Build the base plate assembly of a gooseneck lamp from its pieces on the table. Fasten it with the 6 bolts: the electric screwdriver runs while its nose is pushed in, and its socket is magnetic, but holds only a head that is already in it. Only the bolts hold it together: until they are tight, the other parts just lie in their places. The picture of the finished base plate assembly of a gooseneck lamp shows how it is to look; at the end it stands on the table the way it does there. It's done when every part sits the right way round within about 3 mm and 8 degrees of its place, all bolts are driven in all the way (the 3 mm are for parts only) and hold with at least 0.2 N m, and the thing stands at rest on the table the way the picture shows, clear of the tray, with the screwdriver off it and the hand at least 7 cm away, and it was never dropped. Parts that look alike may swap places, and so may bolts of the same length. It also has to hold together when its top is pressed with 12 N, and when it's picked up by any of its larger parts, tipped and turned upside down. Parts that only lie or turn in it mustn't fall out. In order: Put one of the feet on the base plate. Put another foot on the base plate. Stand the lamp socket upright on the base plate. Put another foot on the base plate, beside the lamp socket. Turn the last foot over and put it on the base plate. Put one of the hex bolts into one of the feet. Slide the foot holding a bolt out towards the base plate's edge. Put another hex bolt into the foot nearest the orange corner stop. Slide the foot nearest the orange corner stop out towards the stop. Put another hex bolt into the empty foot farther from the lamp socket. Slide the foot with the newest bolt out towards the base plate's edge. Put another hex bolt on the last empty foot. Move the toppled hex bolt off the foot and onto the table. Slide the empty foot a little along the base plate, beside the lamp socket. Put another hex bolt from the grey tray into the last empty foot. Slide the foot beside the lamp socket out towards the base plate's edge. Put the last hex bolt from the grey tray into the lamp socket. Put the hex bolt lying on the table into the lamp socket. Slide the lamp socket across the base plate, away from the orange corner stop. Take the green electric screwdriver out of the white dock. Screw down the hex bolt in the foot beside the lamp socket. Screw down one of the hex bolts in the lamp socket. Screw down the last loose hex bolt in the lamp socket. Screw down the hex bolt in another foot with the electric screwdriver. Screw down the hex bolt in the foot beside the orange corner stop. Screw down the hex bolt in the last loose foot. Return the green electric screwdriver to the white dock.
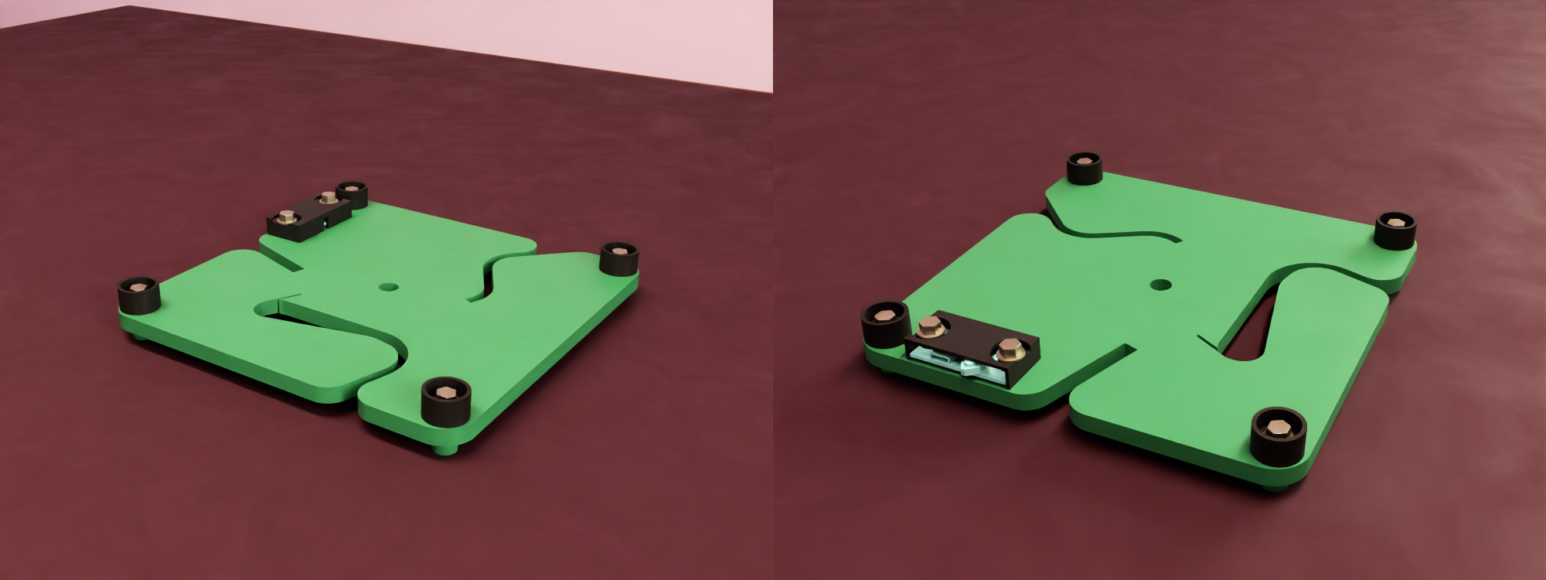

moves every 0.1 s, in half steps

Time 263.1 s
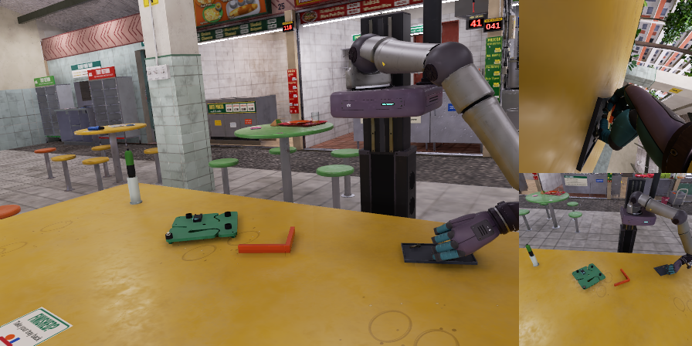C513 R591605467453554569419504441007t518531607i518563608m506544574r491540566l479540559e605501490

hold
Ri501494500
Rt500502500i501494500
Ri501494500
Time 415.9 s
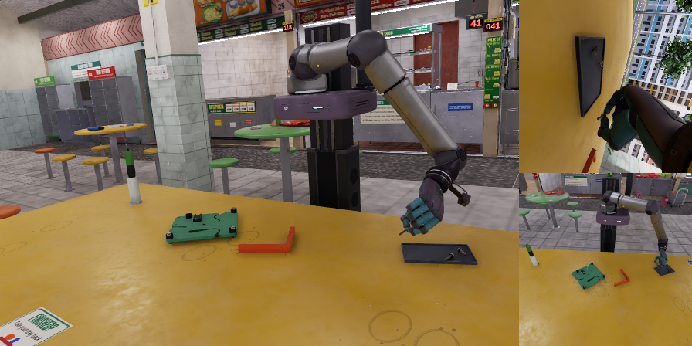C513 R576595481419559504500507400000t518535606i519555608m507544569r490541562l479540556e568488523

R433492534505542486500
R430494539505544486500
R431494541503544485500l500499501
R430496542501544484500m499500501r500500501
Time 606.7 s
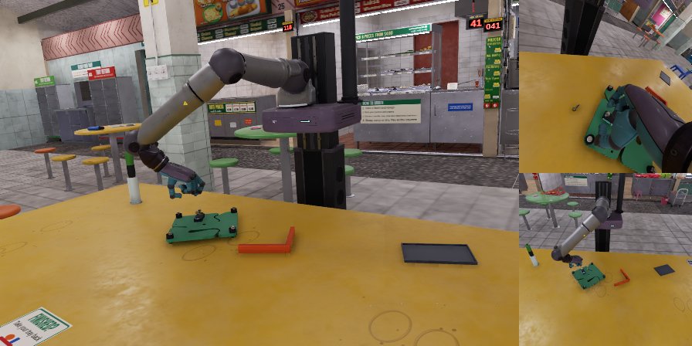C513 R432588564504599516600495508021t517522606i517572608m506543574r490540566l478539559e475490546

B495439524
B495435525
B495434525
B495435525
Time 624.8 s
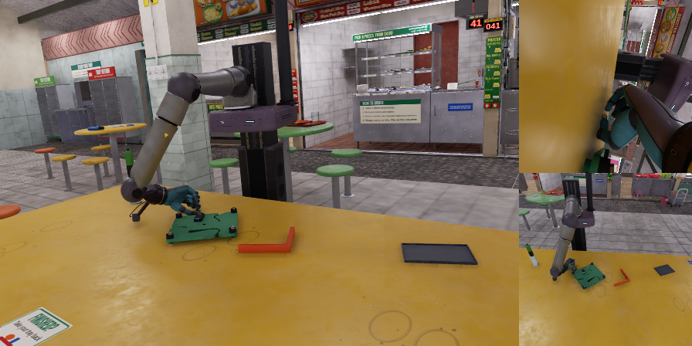C513 R439606580582557493515491599007t517532606i518563608m506543574r490540566l479539560e440502572

hold
Ri500495500
Ri501495500
Ri501495500
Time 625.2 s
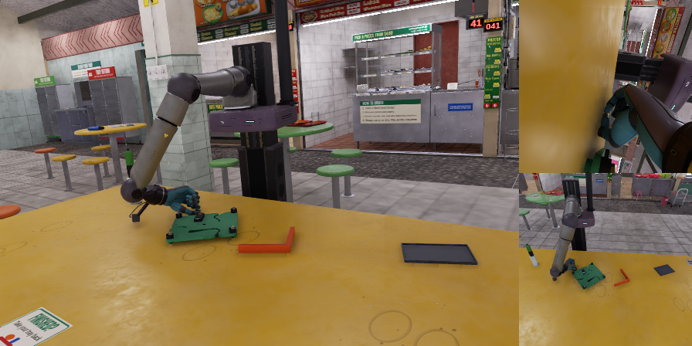C513 R438606580582557493514491599000t517536606i518558609m506543574r490540566l479539560e439503572

Rt501498500i500498499m500500499
Rt501498499i500499498m500500498r500500498l500500498
Rm500500497
Rt501501500i500498499r500501498l500500498
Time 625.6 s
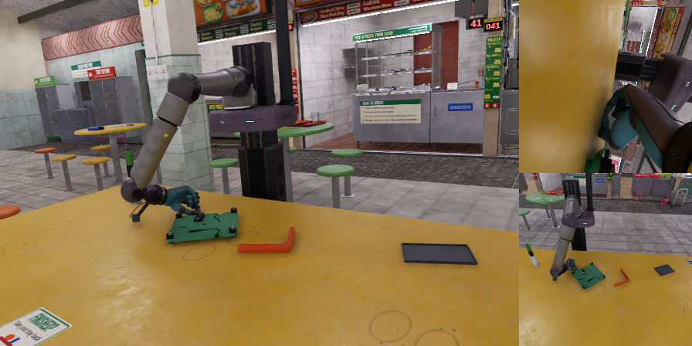C513 R438606580582557493515491599001t517534605i519556607m507543572r490540564l479539558e439503572

Rm500500498r500501498
hold
R502498501
R502494501l500500499
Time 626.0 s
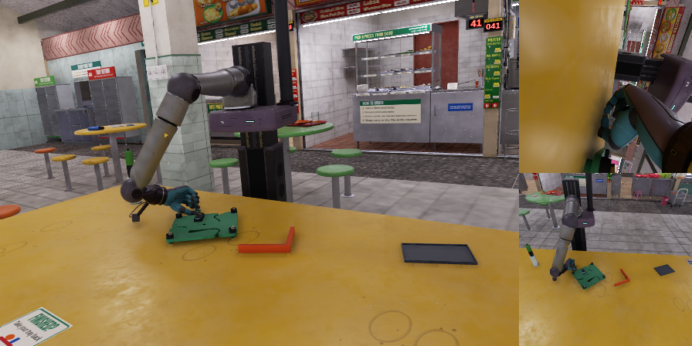C513 R438606580582557493515491599000t517534606i519556608m507543571r490541563l479539557e439503572

R502492501
R499490502
R499490502t500502499
R501490503
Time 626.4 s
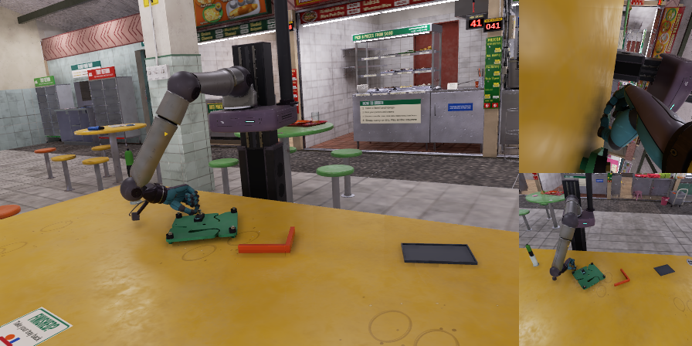C513 R438605580582557493515491599000t517535606i519556608m507543570r490541562l479539556e440502572

R501494503
hold
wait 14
R501494503
R501482503
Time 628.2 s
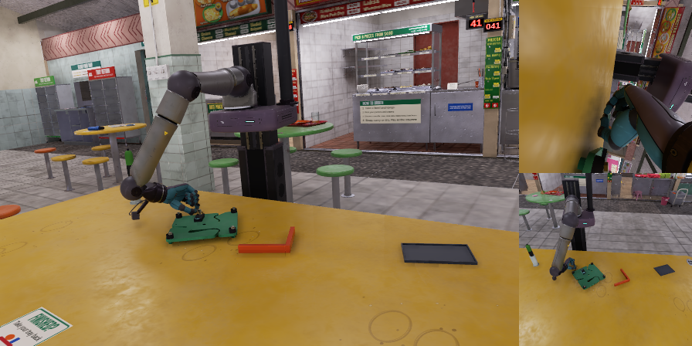C513 R438604580582557493515491599000t517535606i519556608m507543570r490541562l479539556e440501572

R499466502
R498446499
R498430499499502502500
R501422496498506506500
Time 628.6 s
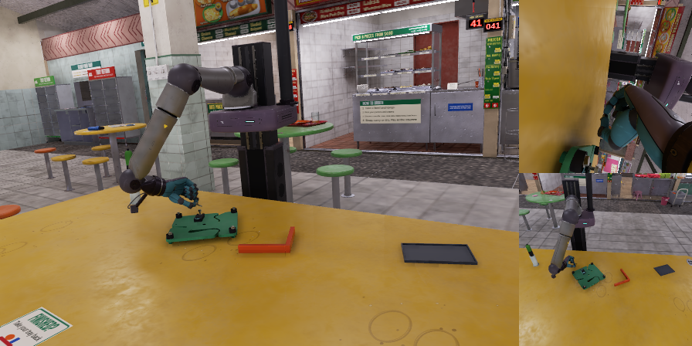C513 R438597579582557493515492599000t517535606i519556608m507543570r490541562l479539556e441495572

R504428493498512511500
R506448487496520517500
R508468484493526522500i500499500
R508482481493530524500
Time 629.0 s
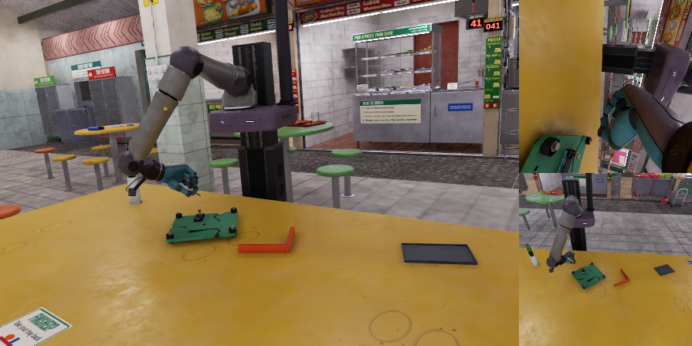C513 R439588577576563484524495597000t517535606i519556608m507543570r490541562l479539556e444482572

R509488480494532527500
R508492477495534528500
R510492475497534529500
R508492477498536528500
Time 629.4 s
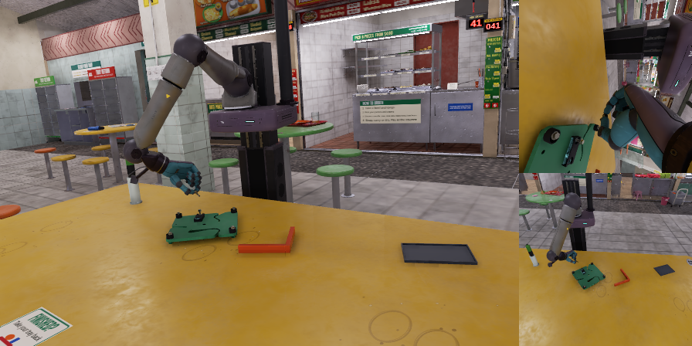C513 R440587573561573470542503591000t517535606i519556608m507543570r490541562l479539556e448474573

R508492477500536529500
R507494478501536527500
R507494478503536528500
R507494478503536528500
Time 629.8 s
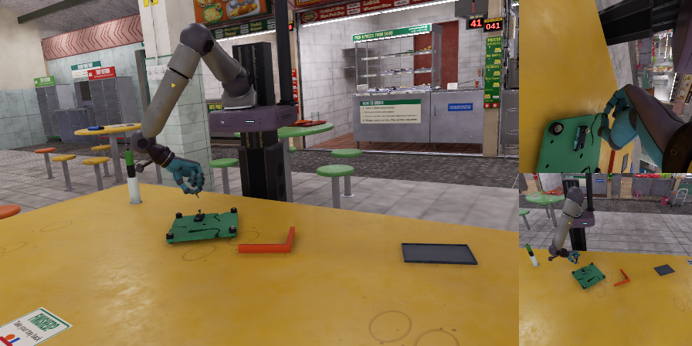C513 R440587568541582460558511581000t517535606i519556608m507543570r490541562l479539556e454467574

R507494476504538529500
R508494477505538528500i500498499
R510494475508538527500
R510494475508538527500
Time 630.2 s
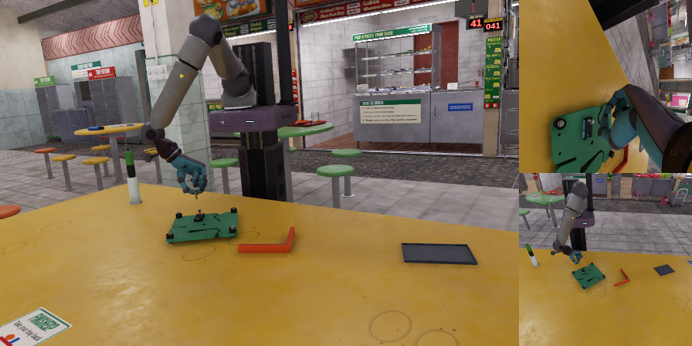C513 R441586564519588456571519568000t517535606i519556608m507543570r490541562l479539556e462461574

R511496473509540526500
R512494472509540526500
R512494472512540525500
R510494471512540525500
